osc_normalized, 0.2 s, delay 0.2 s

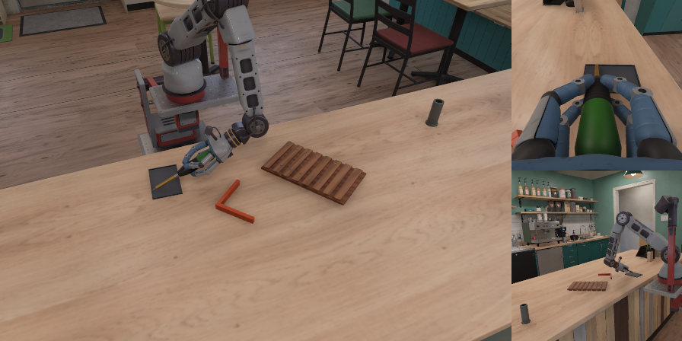R 750 -103 70, -4 -88 -48, -100 5 0, 7, tips 20 -10 145, 18 13 146, -18 12 145, -18 -12 145. Base. Camera 1757 -284 928, -70 28 -66, 38 93 0

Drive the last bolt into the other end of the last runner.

[0.001, 0.058, -0.004, 0.000, 0.000, 0.000, 1.00, 0.000, 0.000, 0.000, 0.000, 0.000, 0.000, 0.000, 0.000, 0.000, 0.000, 0.000, 0.000, 0.000, 0.000, 0.000]
